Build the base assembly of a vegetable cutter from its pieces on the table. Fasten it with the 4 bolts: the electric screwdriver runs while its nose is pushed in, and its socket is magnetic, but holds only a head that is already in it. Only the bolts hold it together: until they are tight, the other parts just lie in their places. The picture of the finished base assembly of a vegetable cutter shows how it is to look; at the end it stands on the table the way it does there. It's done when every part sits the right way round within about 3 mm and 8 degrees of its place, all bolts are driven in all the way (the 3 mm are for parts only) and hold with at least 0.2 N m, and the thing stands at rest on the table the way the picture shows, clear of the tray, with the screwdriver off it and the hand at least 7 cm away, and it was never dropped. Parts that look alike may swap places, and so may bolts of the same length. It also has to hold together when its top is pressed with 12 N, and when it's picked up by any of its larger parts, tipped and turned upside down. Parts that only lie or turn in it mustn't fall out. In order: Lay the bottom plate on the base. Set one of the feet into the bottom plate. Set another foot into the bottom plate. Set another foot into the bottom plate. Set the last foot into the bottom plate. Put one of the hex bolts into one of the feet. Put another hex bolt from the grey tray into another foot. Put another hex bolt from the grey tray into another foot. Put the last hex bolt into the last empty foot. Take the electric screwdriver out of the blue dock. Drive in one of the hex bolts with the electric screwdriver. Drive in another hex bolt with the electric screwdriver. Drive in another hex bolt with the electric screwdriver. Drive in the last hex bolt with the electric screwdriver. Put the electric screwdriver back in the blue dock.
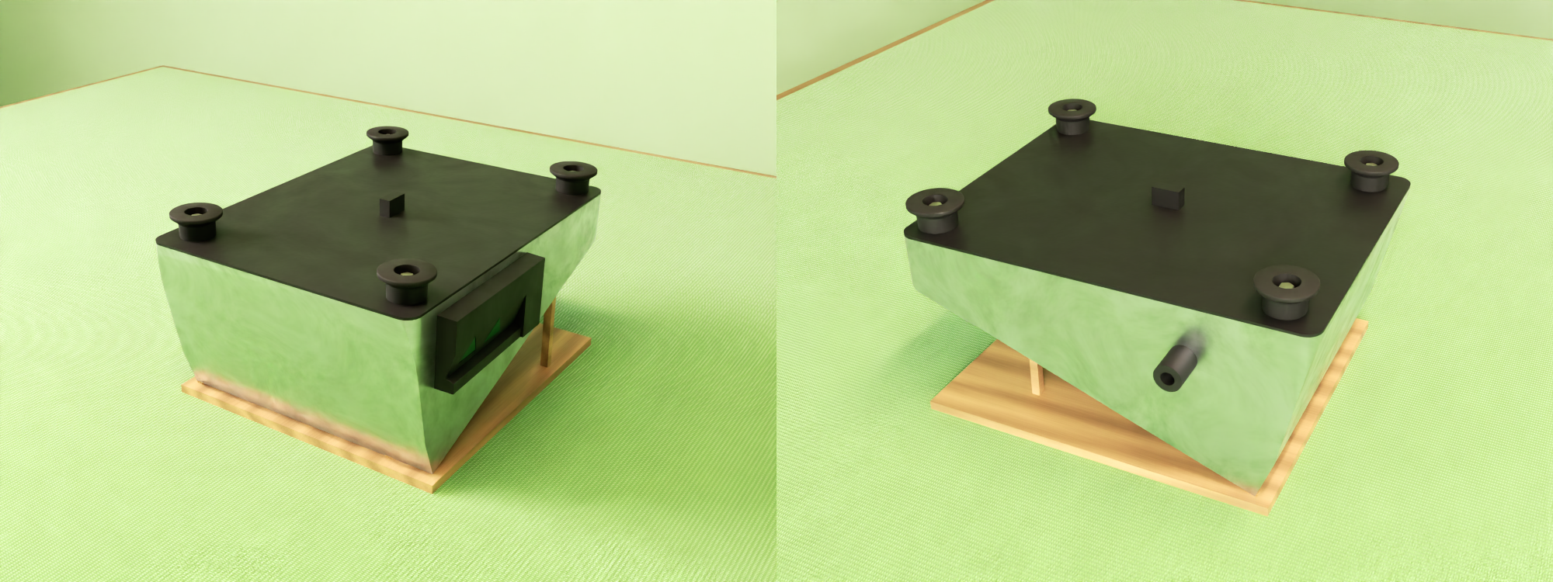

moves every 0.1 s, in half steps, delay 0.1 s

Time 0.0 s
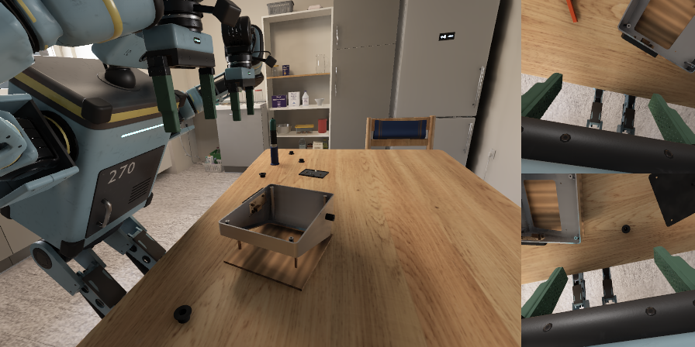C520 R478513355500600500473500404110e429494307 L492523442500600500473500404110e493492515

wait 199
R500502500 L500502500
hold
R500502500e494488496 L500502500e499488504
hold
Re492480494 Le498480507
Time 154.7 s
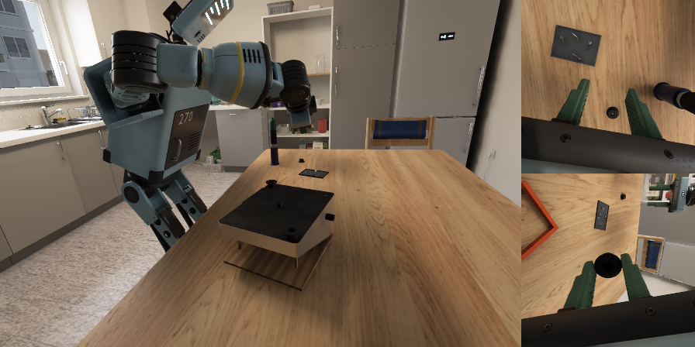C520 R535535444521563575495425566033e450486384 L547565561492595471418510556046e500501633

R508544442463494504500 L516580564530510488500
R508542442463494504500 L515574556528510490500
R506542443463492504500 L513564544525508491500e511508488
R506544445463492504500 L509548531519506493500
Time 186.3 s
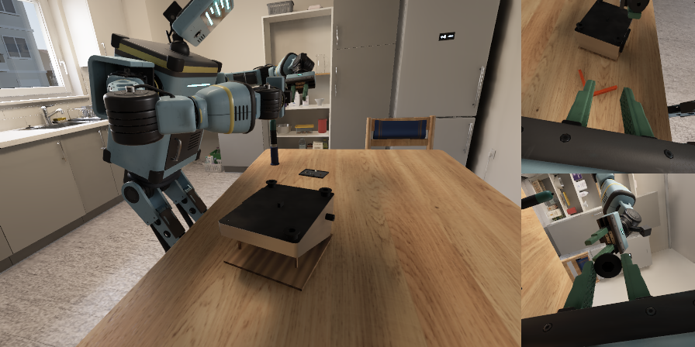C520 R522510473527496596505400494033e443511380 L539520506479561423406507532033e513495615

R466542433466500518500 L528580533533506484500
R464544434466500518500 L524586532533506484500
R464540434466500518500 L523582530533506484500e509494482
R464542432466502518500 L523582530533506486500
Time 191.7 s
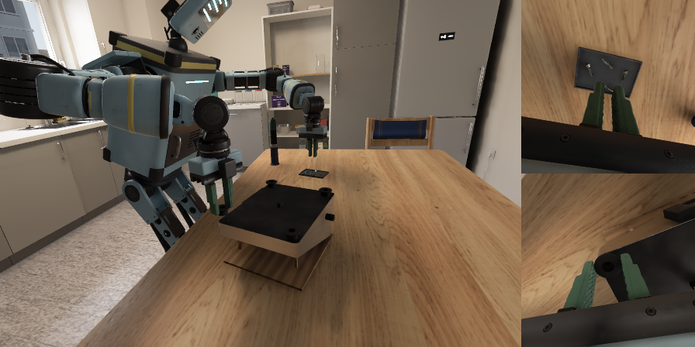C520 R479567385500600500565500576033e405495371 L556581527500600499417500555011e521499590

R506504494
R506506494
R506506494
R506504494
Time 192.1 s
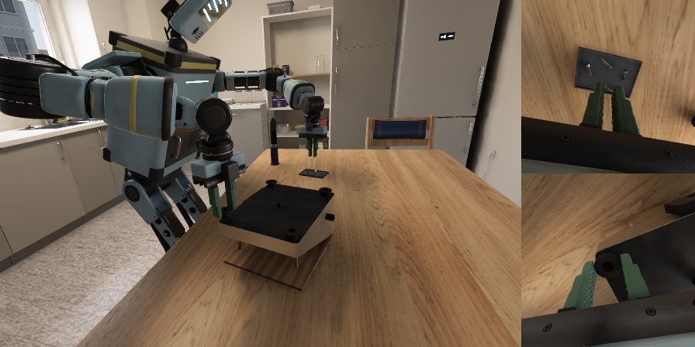C520 R480568383500600500565500576033e406495371 L556581527500600499417500555011e521499590

R506504494
R504504494
R503506497
R502506499
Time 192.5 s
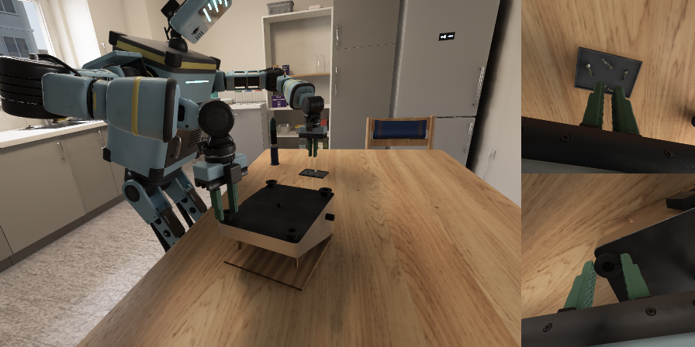C520 R481569382500600500565500576033e407495371 L557581527500600499417500555011e521499590

R501504502
R499504503
R498506501
R498506501
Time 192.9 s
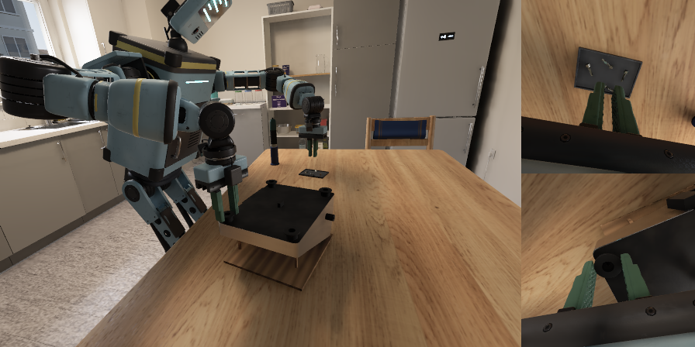C520 R481570382500600500565500576033e408495371 L556581527500600499417500555011e521499590

R500500500
hold
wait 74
R500500500500500500514
R499500498500500500509
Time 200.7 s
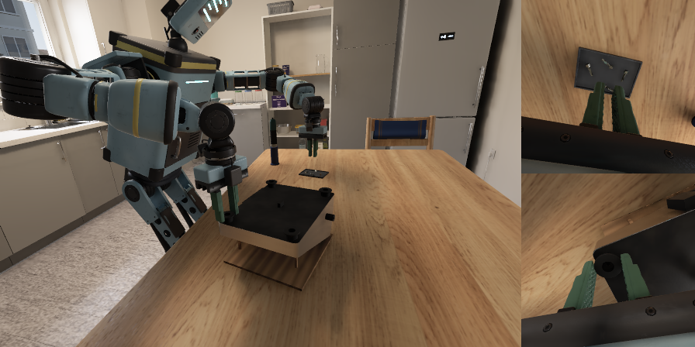C520 R481570382500600500565500576033e408495371 L556581527500600499417500555011e521499590

hold
R500500500
R501498502 L499504503
R501492502500498500500 L496512506500502500500
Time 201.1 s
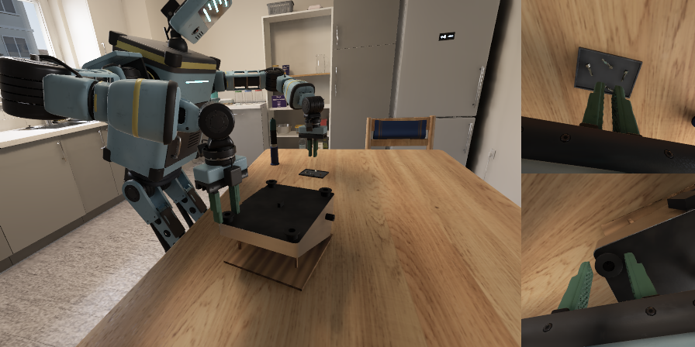C520 R481570382500600500565500576042e407495371 L556581527500600499417500555011e521499590

R501484504502494499500 L493526511500504500500
R503478508504488499500 L489540518500506500500
R505474515503480497500 L487552524500508500500
R508472523503472497500 L487560524500508500500
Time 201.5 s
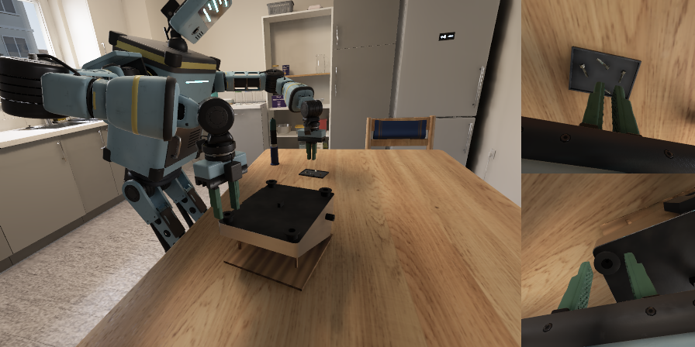C520 R482567383500600502560498580042e407495371 L555588530500600500419500558011e520503593

R510474528505466496500 L488558521500506500500
R511478532507464495500 L489548517500506500500e498518505
R512480536507464495500 L493532511
R511482538506464494500 L498518505
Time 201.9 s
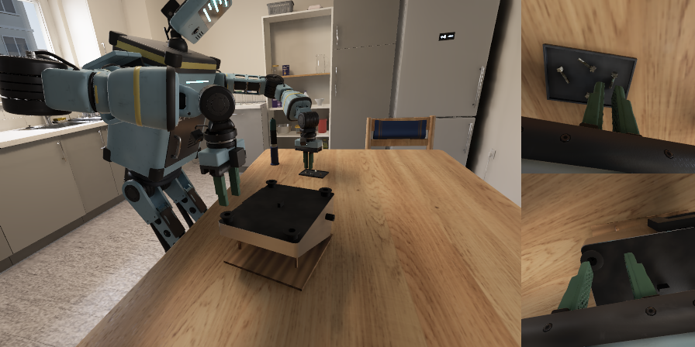C520 R483562389503600505541494591042e407494371 L553598534500600500421500562011e520507594

R513484538506462494500 L501510502
R513486538506462494500
R513488538506464492472
R513488538506464492500e511490501
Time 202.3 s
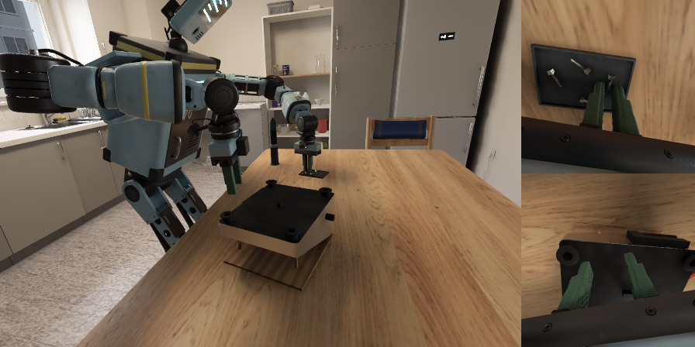C520 R486558398505599511511488599042e410494371 L552601535500600500422500562011e520508594

R514488540506464492500
R514488540504464492500
R514490540503464490500
R514488540505464490500
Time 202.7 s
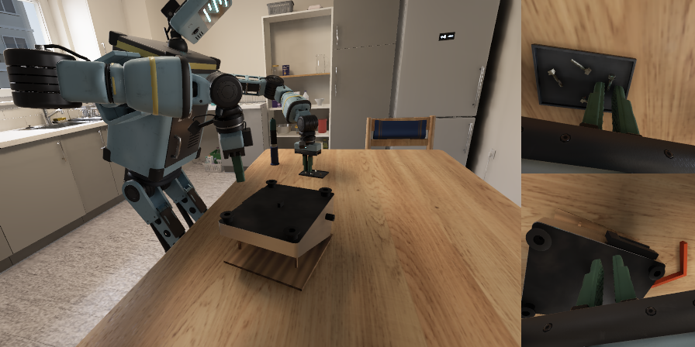C520 R489556405507599516487486598014e413492371 L552601535500600500422500562011e520508594

R514488540505464490500
R514490540505464490500
R512490540502464489500
R514490540502464489500
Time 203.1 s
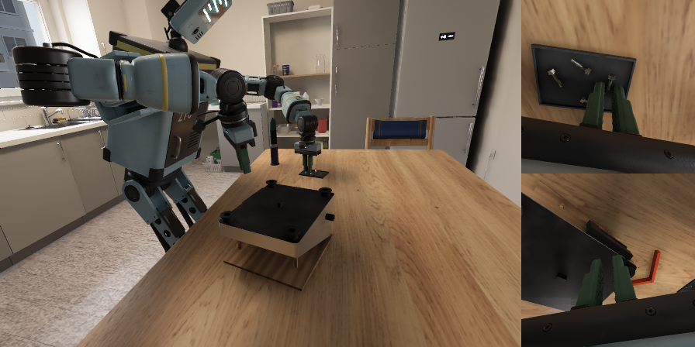C520 R492553415510597522457485589014e417492372 L552601535500600500422500562011e520508594

R513488538504464488500
R513490538504464488500e516492503
R514490540502464487500
R514490542502466487500
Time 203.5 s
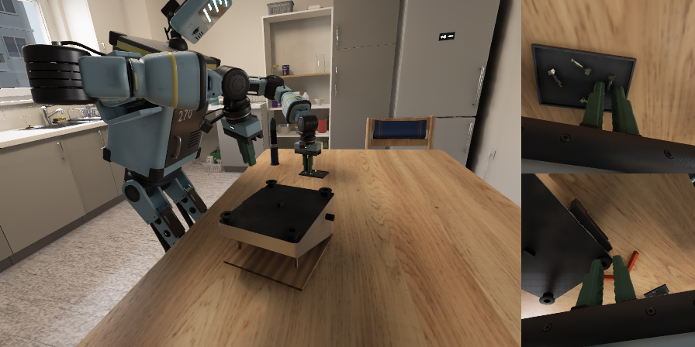C520 R495551423513596527433488573014e421490372 L552601534500600500422500562011e520508594

R514492542504466486500 L498502501
R514492540503466484500
R513492538501464485500
R513492538501464485500
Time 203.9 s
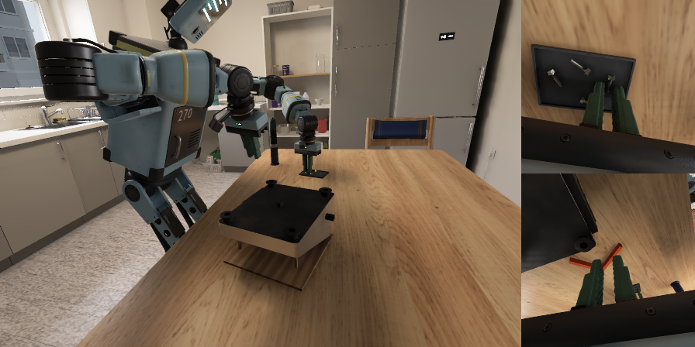C520 R498549432515594532416496554014e425490373 L552601535500600500422500562011e520508594

R514492540501466485500
R513492542500466483500
R513492542500466483500e522494507
R514492540502466482500
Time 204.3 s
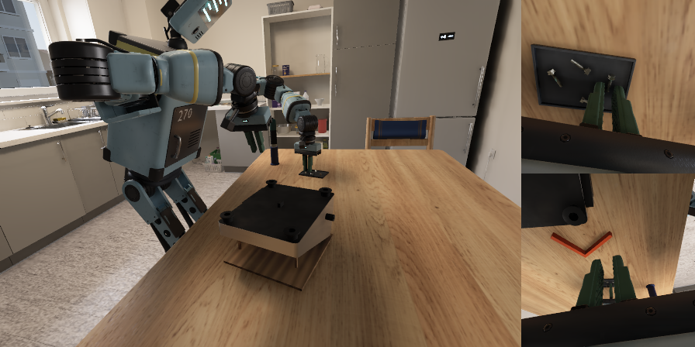C520 R501547441517592536405506530014e430490375 L552601535500600500422500562011e519508594

R514494540502468482500
R512498540500468483500
R514492540500466481500
R514492540500466481500
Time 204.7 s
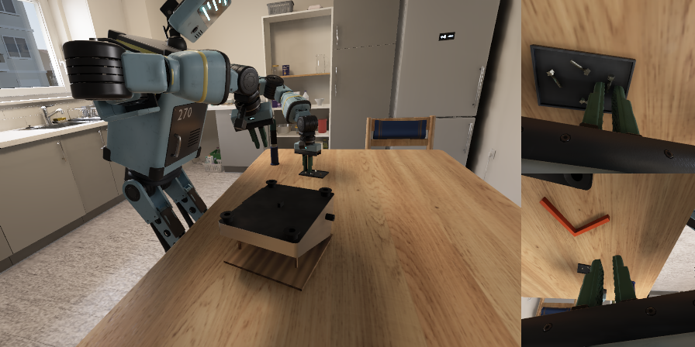C520 R503546449520589541402519506014e435491377 L552601534500600500422500562011e519508593

R513494538500468481500
R514496540499468479500e525498510
R514496540499468479500
R514494542499468479500
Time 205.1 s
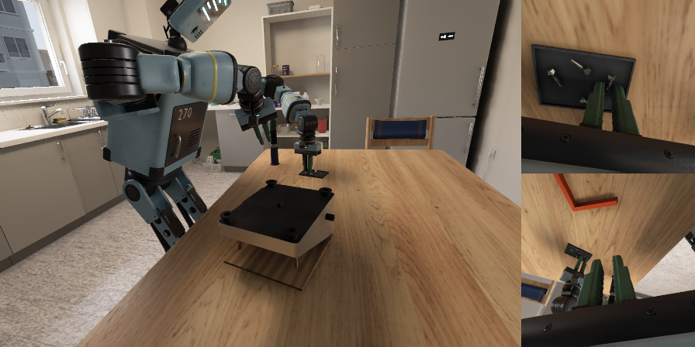C520 R506545458522586546407533482014e441491379 L552601534500600500422500562011e519508594

R516494539499470479500
R514496540498470477500
R514496540498470477500
R512498540498470477500
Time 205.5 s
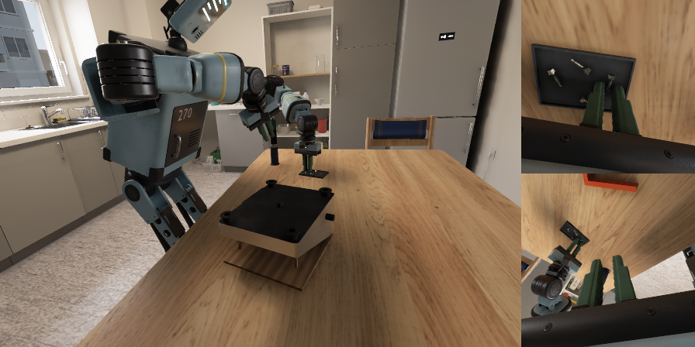C520 R509544467524583550421547461014e446492381 L552601535500600500422500562011e519508594

R514498540498470477500
R514498542498470477500e529500515
R516500541497470478500
R516502539496472476500
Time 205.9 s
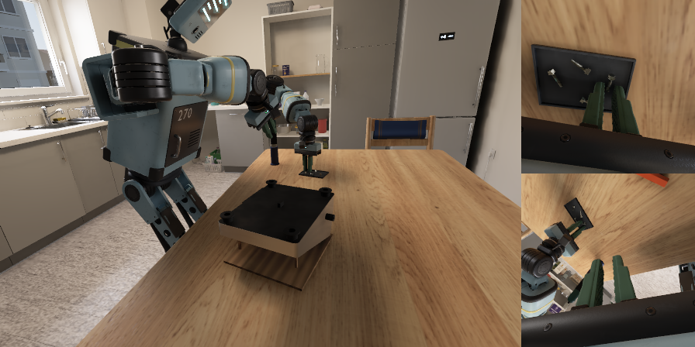C520 R512543474526580555438557447014e450493384 L552601534500600500422500562011e520508594

R514502535498474475500
R510508530497476480500
R510506524499482484500
R506504517499488490500
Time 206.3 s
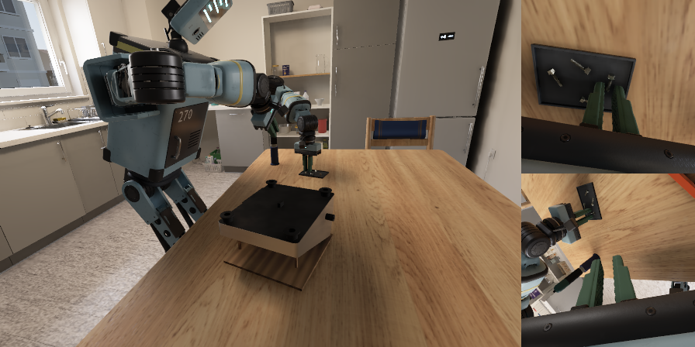C520 R515544483528576558462565434014e456495388 L552601535500600500422500562011e520509594

R503504509500492494500
hold
hold
hold
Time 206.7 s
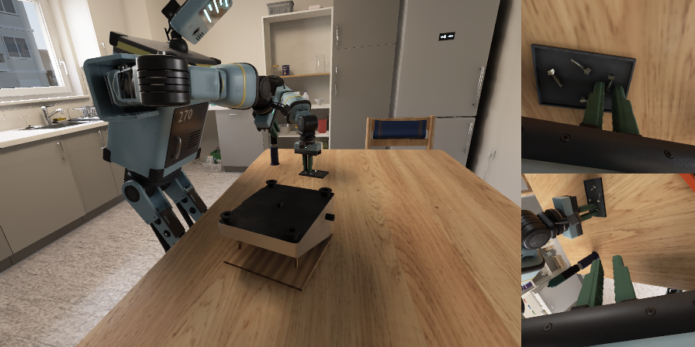C520 R516545484528575559468566432014e457496388 L552601535500600500422500562011e520509594

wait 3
L500502500
hold
L500504500
L500504500
L500506500
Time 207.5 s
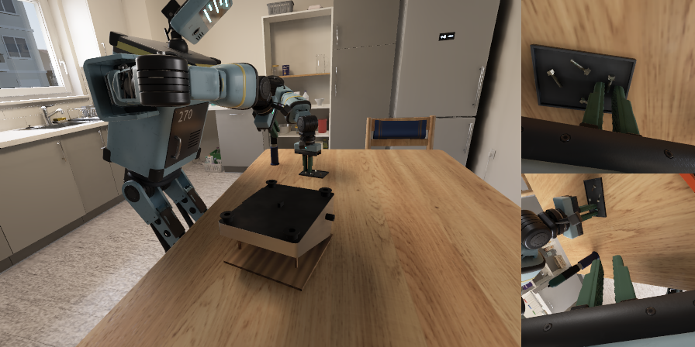C520 R516545484528575559468566432014e457496388 L552601535500600500422500562011e520509594

L500504500
L500504500
L500504500
L500506500
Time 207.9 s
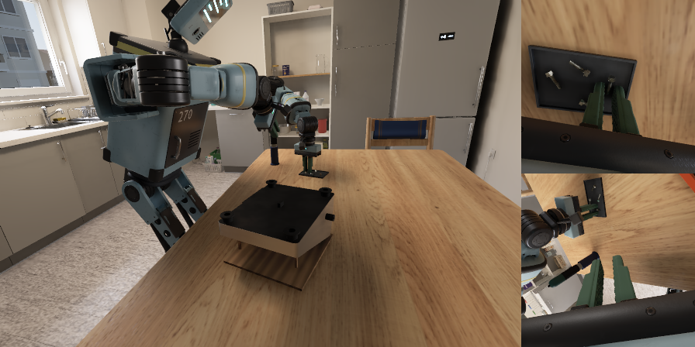C520 R516545484528575559468566432014e457496388 L552602535500600500422500562011e520509594

L500500500
hold
hold
hold
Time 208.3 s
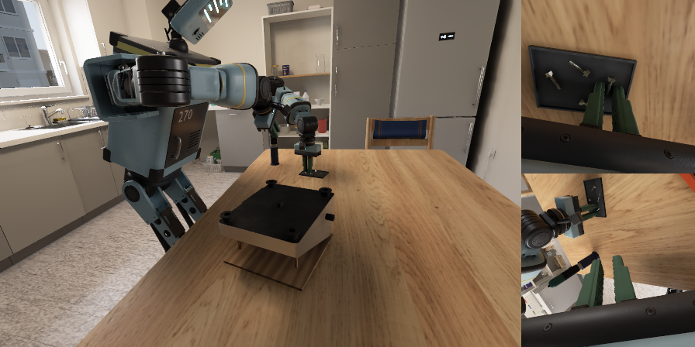C520 R516545484528575559468566432014e457496388 L552602535500600500422500562011e520509594

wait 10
L500500500500500500489
hold
hold
hold
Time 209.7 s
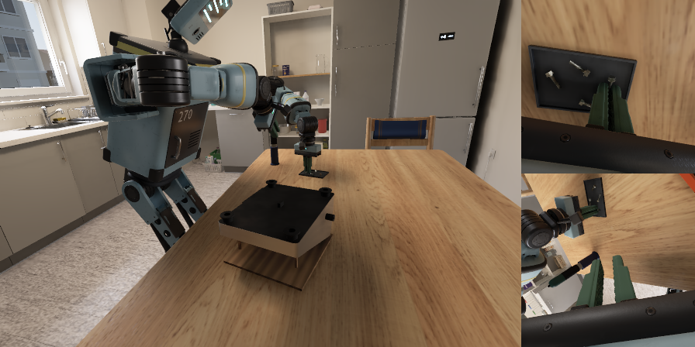C520 R516545484528575559468566432014e457496388 L552602535500600500422500562003e520509594

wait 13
L500494500
L497486499
L495470493496498501500
L489454487491498503500
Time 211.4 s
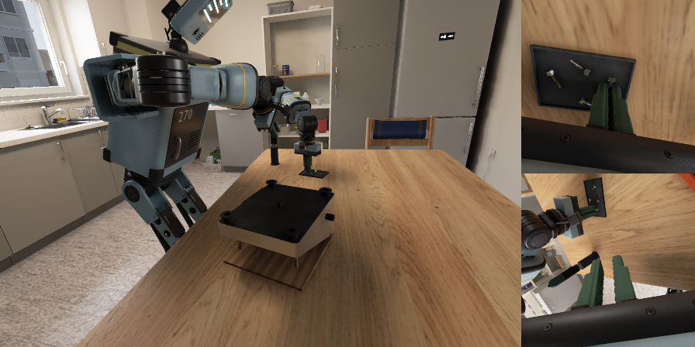C520 R516545484528575559468566432014e457496388 L552600534500600499422500562003e520508595

L481436477484496508500
L473426465481492511500
L467418452476490515500e495472523
L457418443472492516500
